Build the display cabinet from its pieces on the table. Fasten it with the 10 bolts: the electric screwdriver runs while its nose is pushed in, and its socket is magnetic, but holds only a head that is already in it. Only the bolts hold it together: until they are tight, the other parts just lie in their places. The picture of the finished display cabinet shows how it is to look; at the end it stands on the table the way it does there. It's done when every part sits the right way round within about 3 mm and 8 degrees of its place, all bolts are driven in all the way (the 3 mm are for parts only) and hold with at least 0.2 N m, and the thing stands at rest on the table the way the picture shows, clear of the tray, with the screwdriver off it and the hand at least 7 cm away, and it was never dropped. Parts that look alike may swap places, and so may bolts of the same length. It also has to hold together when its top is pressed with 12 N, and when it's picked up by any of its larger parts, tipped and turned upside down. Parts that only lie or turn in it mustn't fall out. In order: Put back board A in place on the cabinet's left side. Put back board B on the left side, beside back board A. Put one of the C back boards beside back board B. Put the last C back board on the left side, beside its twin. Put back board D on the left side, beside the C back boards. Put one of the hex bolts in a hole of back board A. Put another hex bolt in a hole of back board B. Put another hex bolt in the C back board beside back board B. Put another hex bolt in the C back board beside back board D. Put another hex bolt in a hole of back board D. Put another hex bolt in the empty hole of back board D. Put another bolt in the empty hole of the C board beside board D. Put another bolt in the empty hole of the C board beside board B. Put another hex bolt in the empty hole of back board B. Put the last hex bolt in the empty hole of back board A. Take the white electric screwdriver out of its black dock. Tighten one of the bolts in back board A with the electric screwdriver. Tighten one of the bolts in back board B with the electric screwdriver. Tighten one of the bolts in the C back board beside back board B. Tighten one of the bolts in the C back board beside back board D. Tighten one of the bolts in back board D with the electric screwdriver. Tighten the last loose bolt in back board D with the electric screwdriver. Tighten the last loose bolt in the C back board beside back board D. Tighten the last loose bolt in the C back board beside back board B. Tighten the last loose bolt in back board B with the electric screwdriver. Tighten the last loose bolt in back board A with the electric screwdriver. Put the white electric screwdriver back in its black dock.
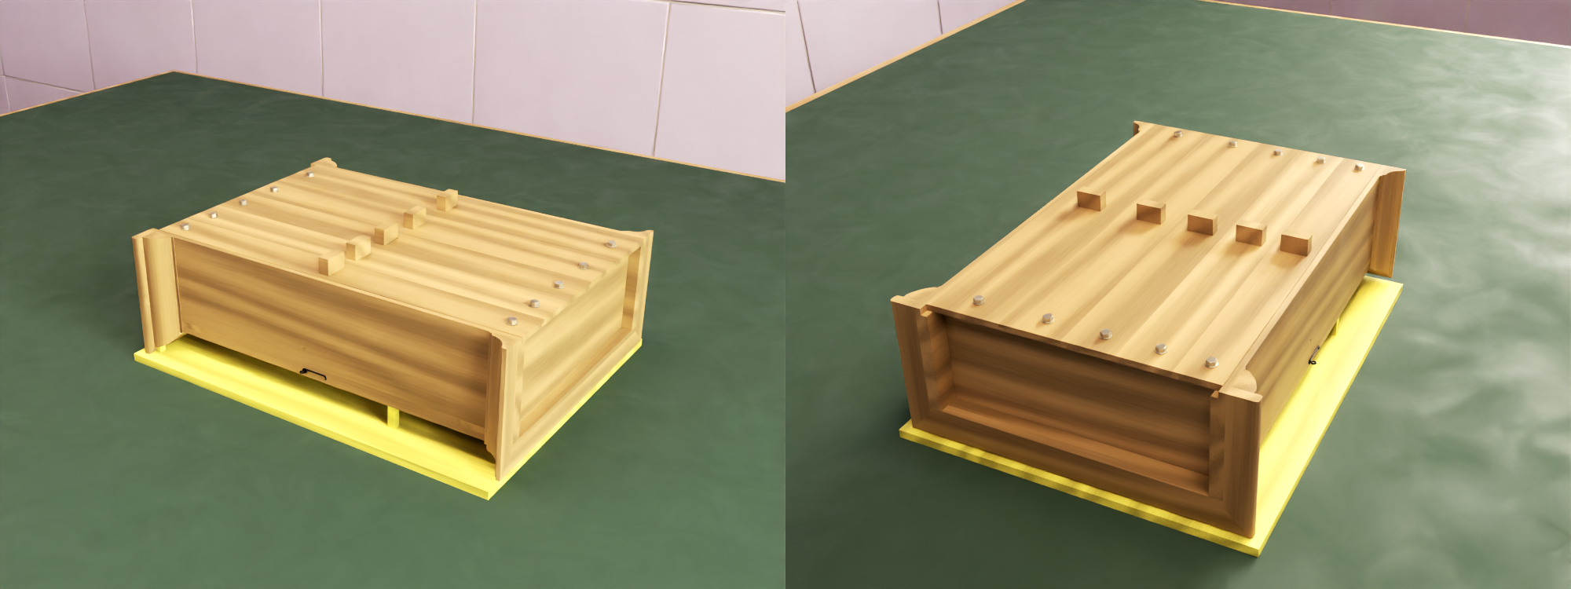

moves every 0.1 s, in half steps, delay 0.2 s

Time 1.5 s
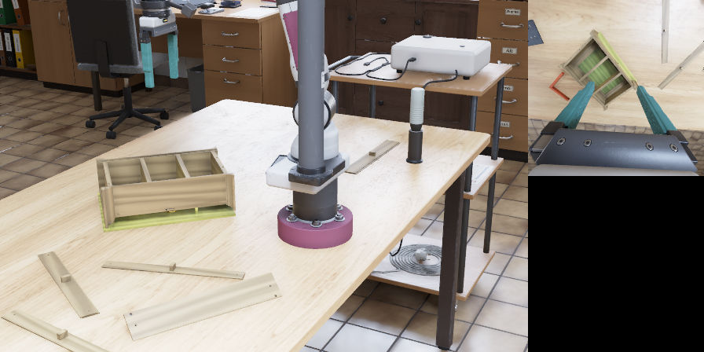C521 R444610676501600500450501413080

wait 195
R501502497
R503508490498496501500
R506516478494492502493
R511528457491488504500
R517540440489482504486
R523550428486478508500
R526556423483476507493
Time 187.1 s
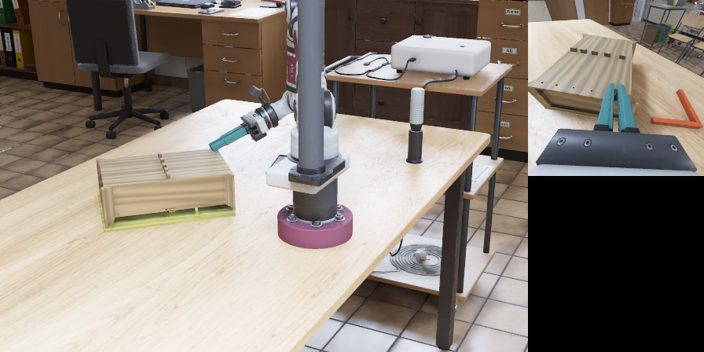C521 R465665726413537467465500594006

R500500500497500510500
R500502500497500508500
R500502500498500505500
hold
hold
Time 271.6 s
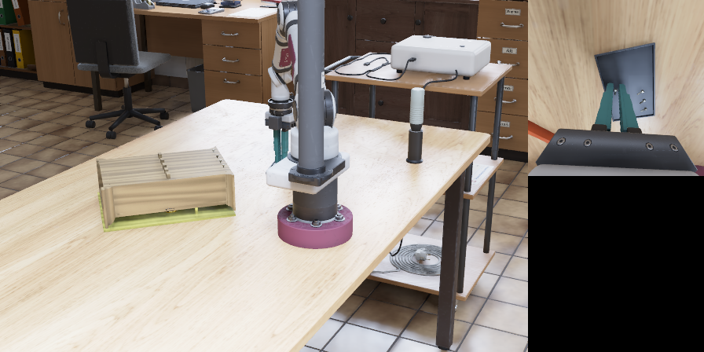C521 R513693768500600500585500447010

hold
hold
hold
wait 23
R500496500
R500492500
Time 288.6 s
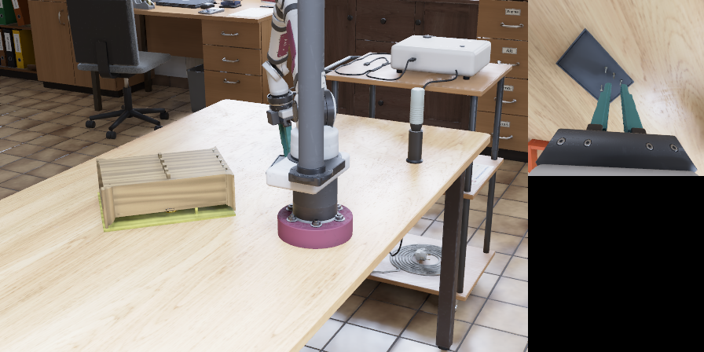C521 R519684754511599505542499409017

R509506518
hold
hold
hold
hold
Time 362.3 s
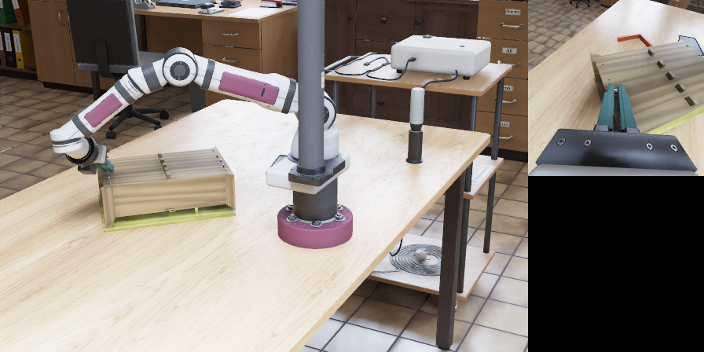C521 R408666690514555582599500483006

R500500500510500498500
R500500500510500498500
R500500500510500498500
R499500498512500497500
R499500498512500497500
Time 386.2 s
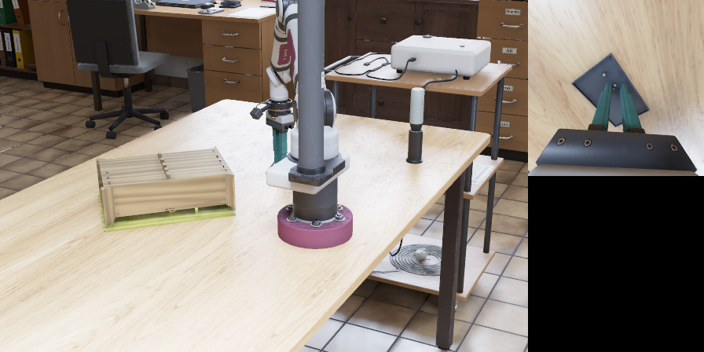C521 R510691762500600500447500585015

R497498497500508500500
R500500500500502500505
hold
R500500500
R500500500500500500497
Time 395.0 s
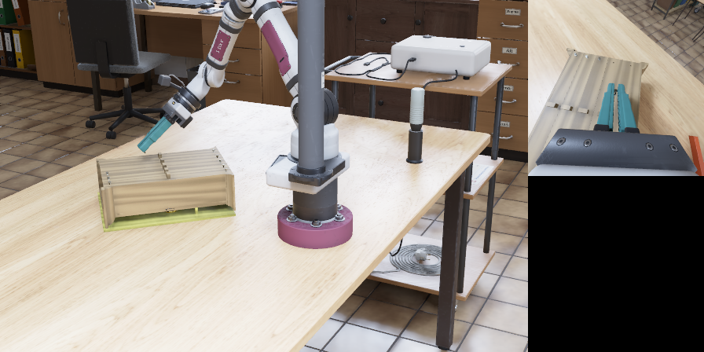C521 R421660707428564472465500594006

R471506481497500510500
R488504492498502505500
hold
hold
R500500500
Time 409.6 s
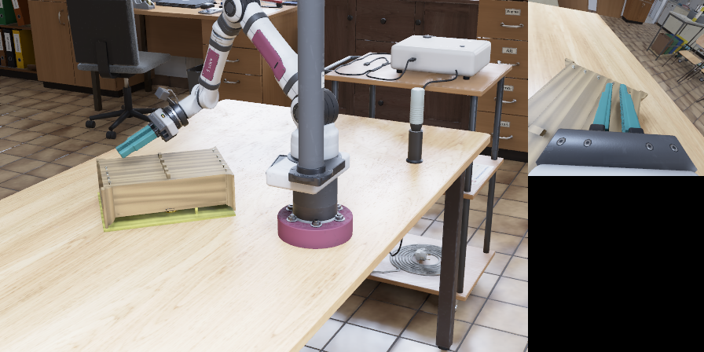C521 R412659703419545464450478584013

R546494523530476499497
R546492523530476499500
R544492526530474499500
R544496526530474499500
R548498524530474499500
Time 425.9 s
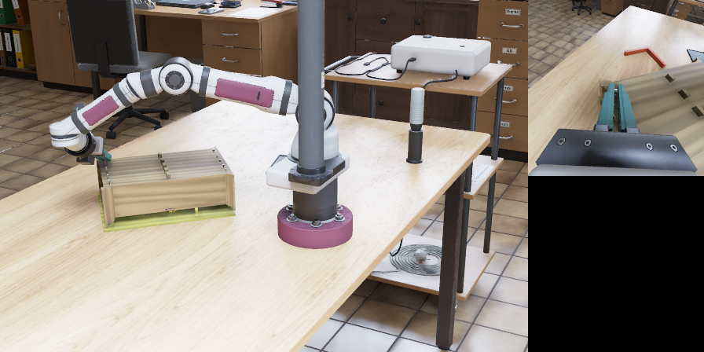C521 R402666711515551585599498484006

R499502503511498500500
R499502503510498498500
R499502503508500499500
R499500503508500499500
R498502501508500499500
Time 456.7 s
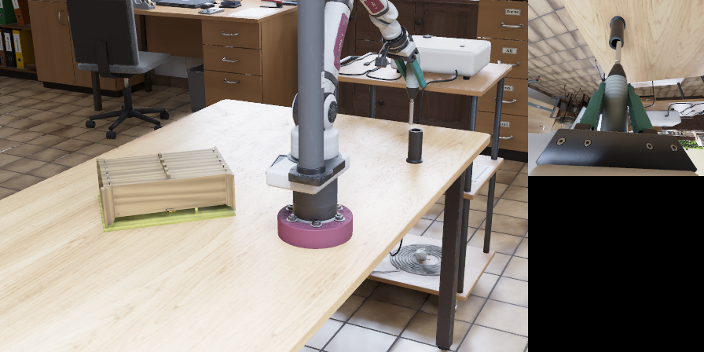C521 R602638772544582537435500576037

R404498469
R402500470
R402500470
R401500468
R400500469
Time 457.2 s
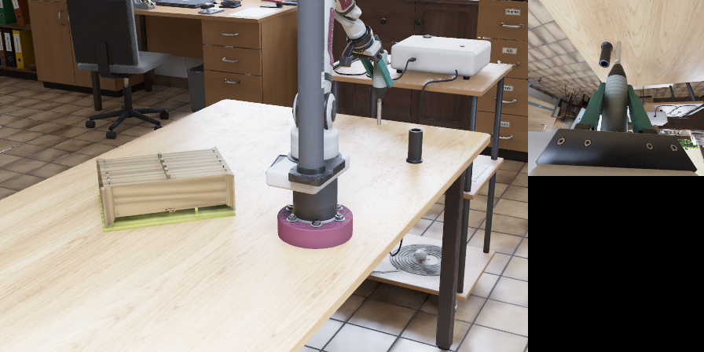C521 R575636763544582537435500576037

R400500469
R400500470
R402500470
R402502470
R401500468
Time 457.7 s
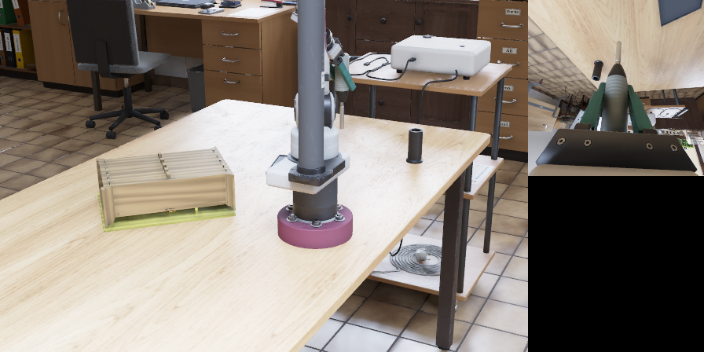C521 R552636756544582537436500576037

R400498469
R400498470
R400500470497500503500
R400498470
R400498470
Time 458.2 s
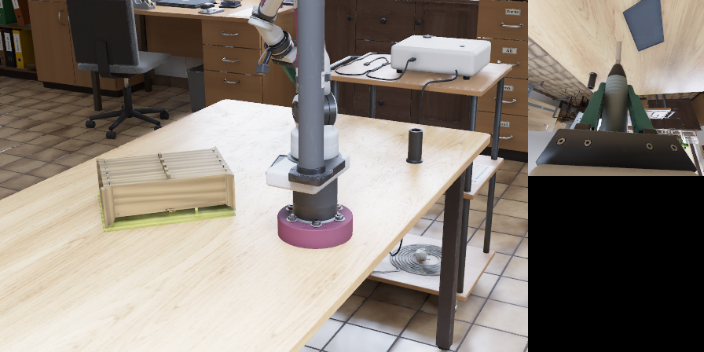C521 R526636747544581537435500576036

R400498470
R400500470
R400500470
R400502470
R401500468
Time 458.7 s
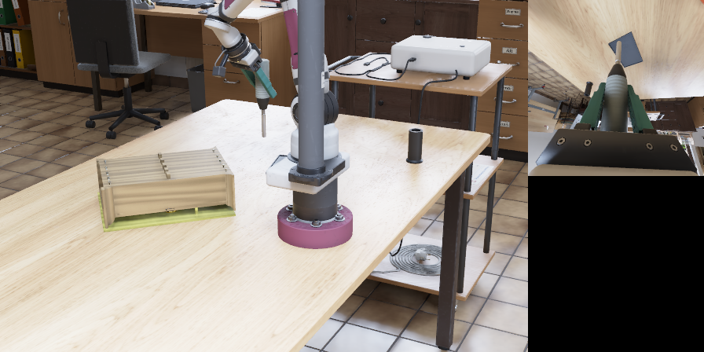C521 R497635738544582537436500577036

R404500469
R412498472
R427498479
R449498486
R471498492
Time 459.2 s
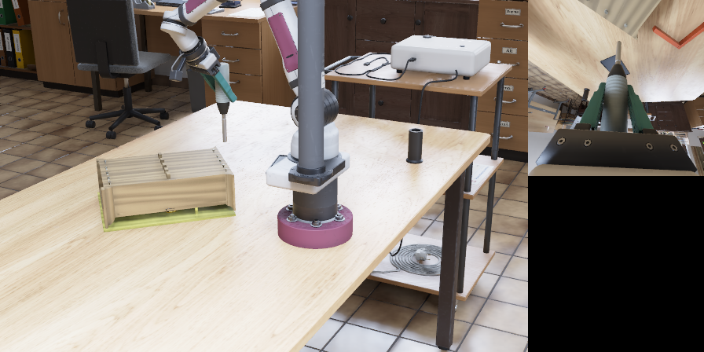C521 R475635731544582536436500577036

R488498496
R496498500
hold
hold
hold
hold
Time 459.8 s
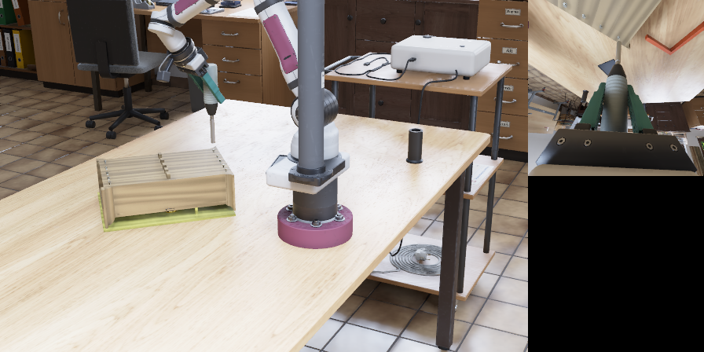C521 R470635730543582537436500576036

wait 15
R499502498
R499512498
R499518496
R499518496
R499514498
R499510498
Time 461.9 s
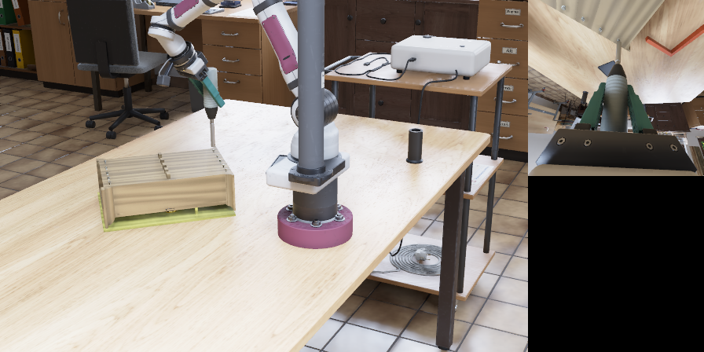C521 R470638729543582537436500576036

R500506500
R500506500
R500508500
R500508500
R502508499
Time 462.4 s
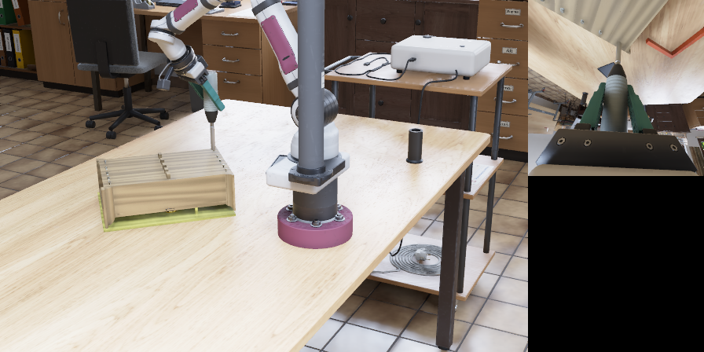C521 R470640729543582537435500576036

R502508499
R501508497
hold
hold
hold
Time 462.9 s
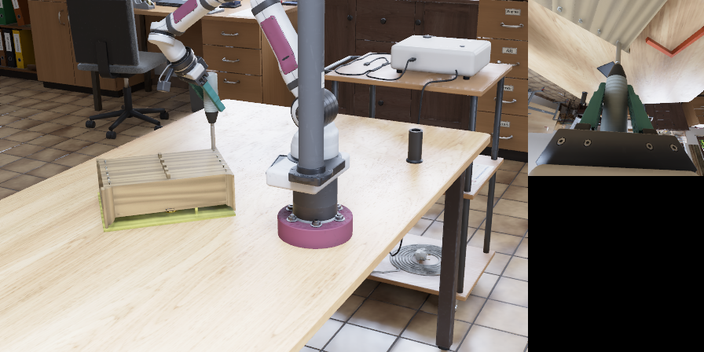C521 R470640730544581538435499576036

hold
R499510498
hold
hold
hold
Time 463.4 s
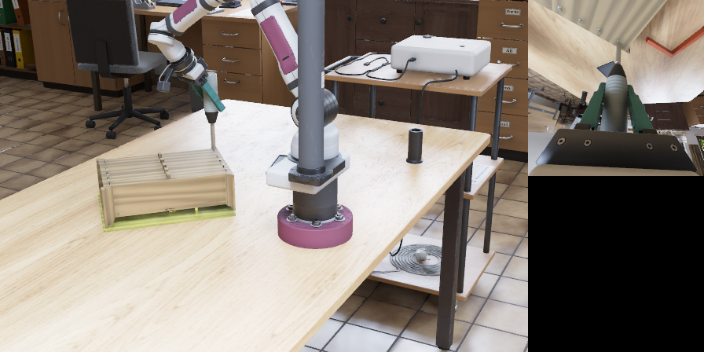C521 R470640730544581538435499576036

hold
hold
R501512497
hold
hold
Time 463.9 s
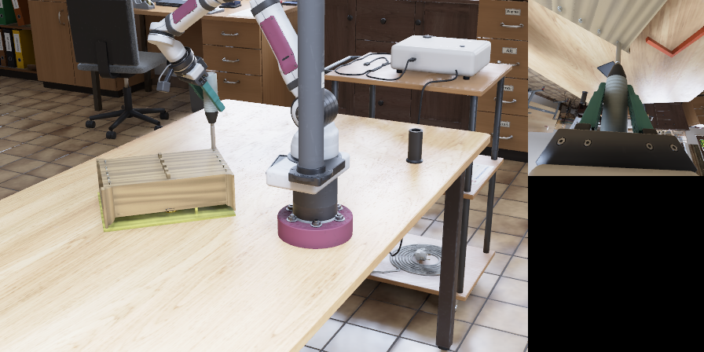C521 R470640730544581538435499576036

hold
hold
hold
R501512502
hold
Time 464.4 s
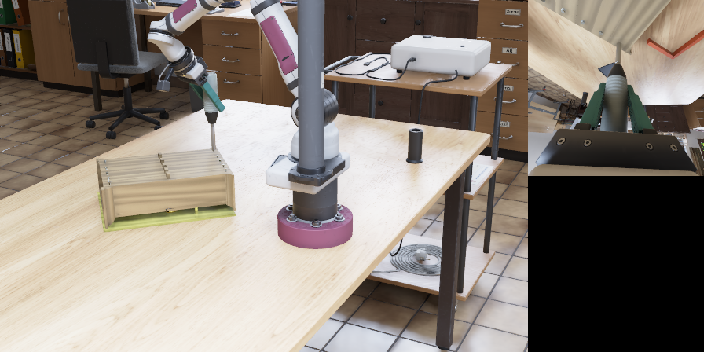C521 R470641729544582537435500576036

R500508500
hold
hold
hold
hold
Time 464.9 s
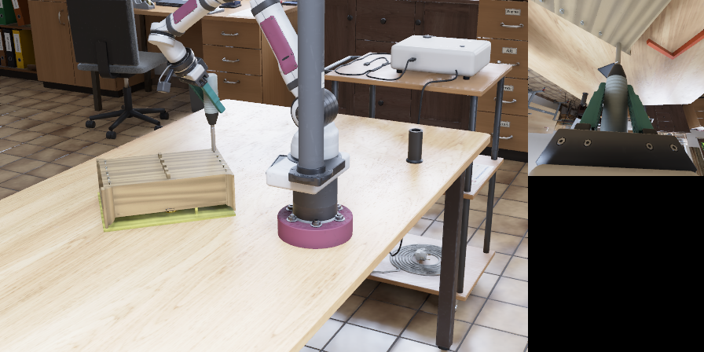C521 R470641729544582537435500576036

hold
R500508500
hold
hold
hold
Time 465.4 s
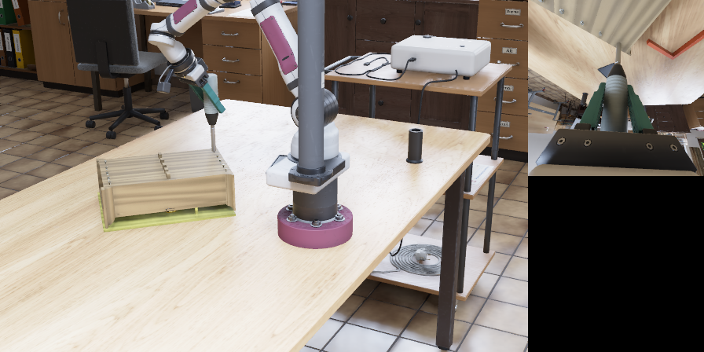C521 R470641729544582537435500576036

hold
R500508500
hold
hold
hold
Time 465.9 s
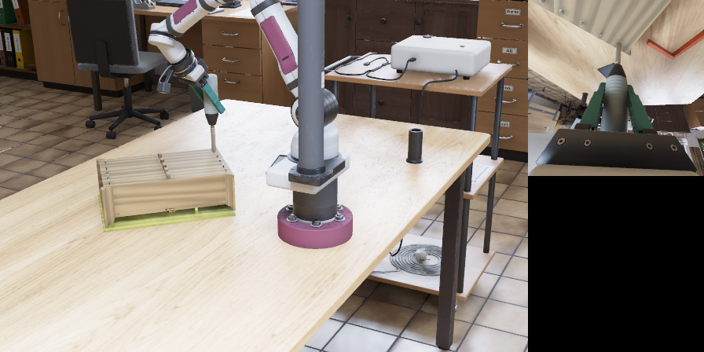C521 R470641729544582537435500576036

hold
hold
hold
R499508503
hold
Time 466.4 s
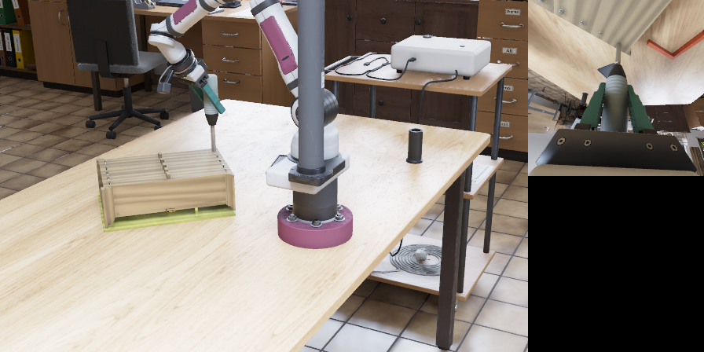C521 R470642729544582537435500576036

hold
R500506500
hold
hold
hold
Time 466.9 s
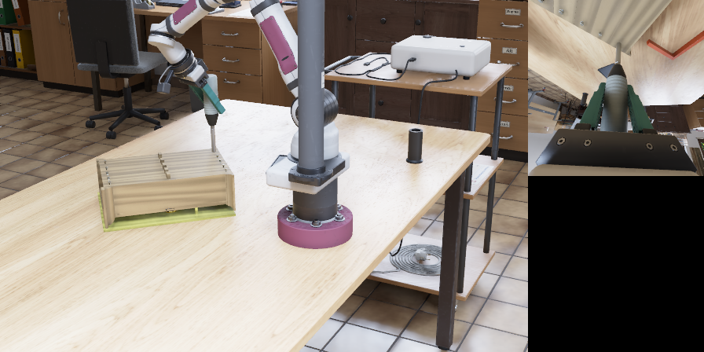C521 R470642729544582537435500576036

hold
hold
hold
hold
hold
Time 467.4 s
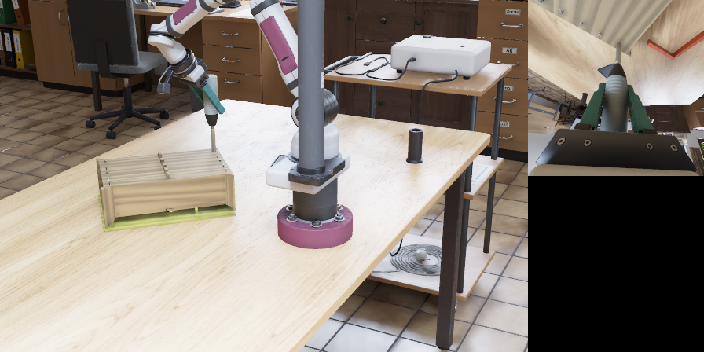C521 R470642729544582537435500576036

hold
hold
hold
hold
hold
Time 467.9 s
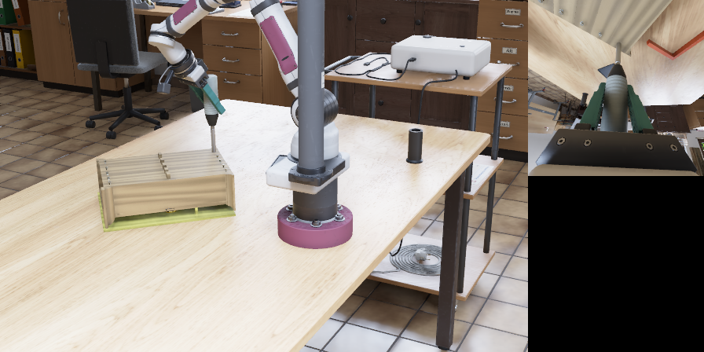C521 R470642729544582537435501576036

hold
hold
R500506500
hold
hold
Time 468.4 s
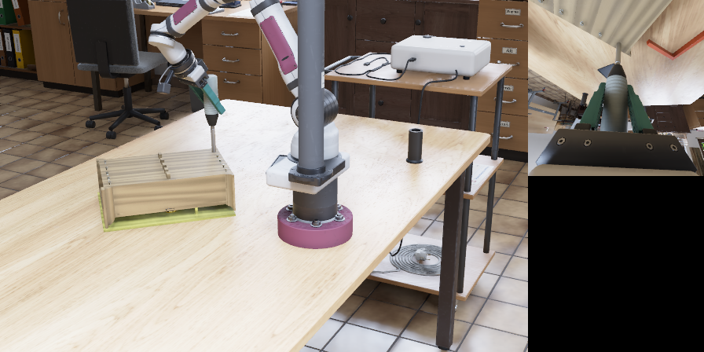C521 R470642729544582537435500576036

hold
hold
hold
hold
hold
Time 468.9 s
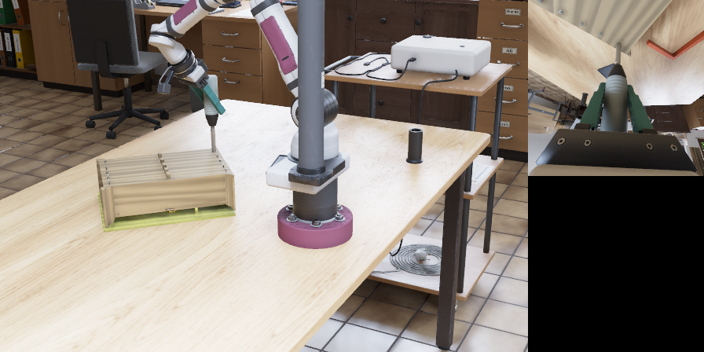C521 R470642729544582537435500576036

hold
hold
hold
hold
hold
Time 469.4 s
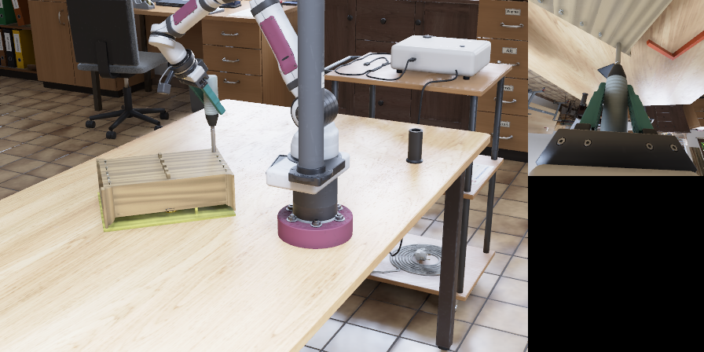C521 R470642729544582537435500576036

hold
hold
hold
hold
hold
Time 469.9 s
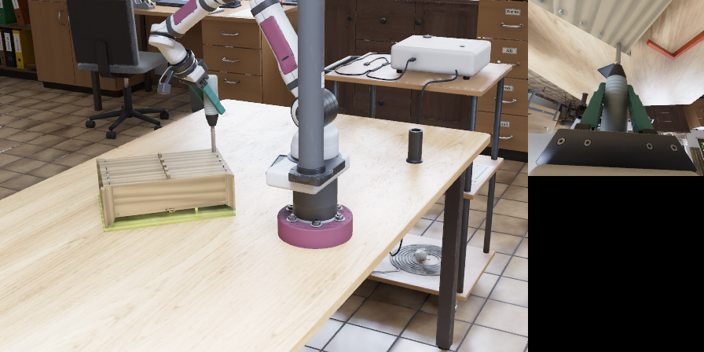C521 R470642729544582537435500576036

hold
hold
hold
hold
hold
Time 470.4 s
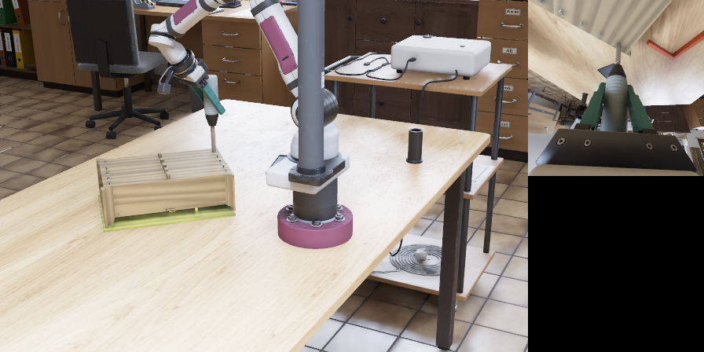C521 R470642729544582537435500576036

hold
hold
hold
hold
hold
hold
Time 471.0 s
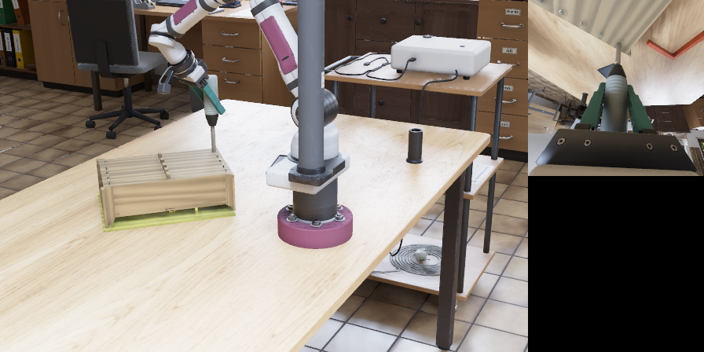C521 R470642729544582537435500576036

hold
hold
hold
hold
hold
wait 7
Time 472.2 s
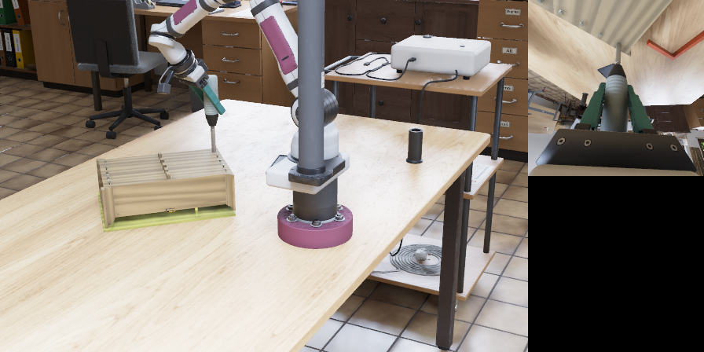C521 R470642729544582537435500576036

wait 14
R498500501
R500492500
R500486500
R501478497
R502476484
R505486470
R510494460
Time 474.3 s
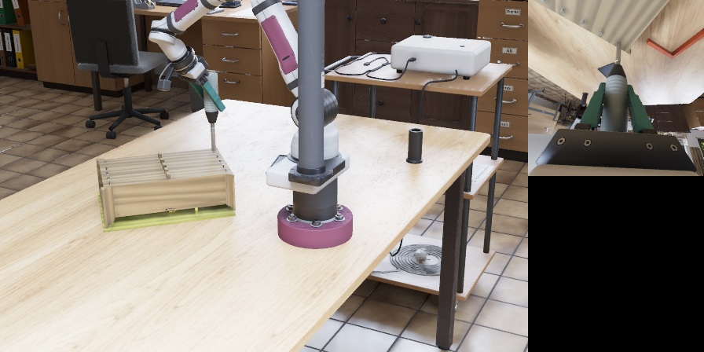C521 R470639729543582537435500576036

R513498456
R511504463
R508508476
R503508486
R500506496
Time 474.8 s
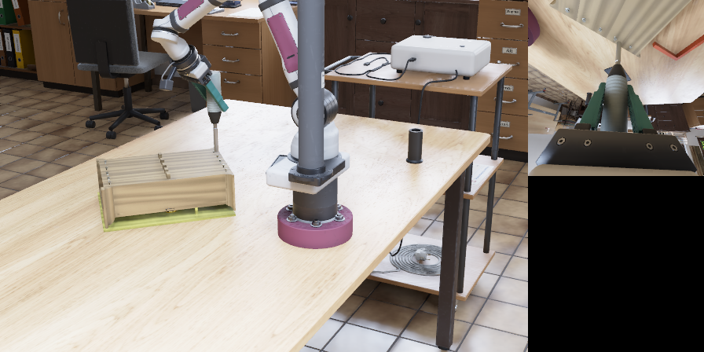C521 R472638720543582537435499576036

R500506500
R500504500
R500508500
R500508500
R500508500
